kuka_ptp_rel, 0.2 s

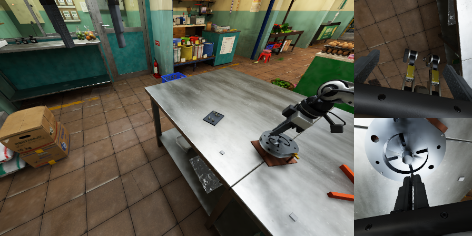R joints 106 69 -120 84 -70 63 136, 484 -400 109, 17 25 -95, -79 61 2, 5. L joints 125 31 -91 71 -65 116 -135, 459 188 429, 0 0 -100, -1 -100 0, 110. Torso joints 359. Base. Head 0 40. Camera 125 0 482, 77 0 -64, 0 -100 0

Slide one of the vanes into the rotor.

R: PTP_REL {A1 -0.41, A2 -0.30, A3 -0.18, A4 -0.13, A5 -0.22, A6 -0.36, A7 0.39}
R: GRIP(0.0)
